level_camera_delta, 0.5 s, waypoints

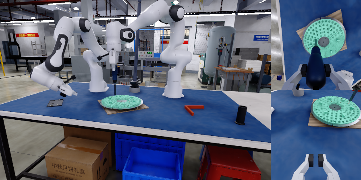R -414 290 1032, 72 57 40, 48 0 -88, 10. L -136 112 1010, 0 100 0, -2 0 100, 36. Camera 380, 0 24 97, 100 -1 0

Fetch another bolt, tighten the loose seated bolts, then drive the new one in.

R450507529480474528501 L549531500500500499491
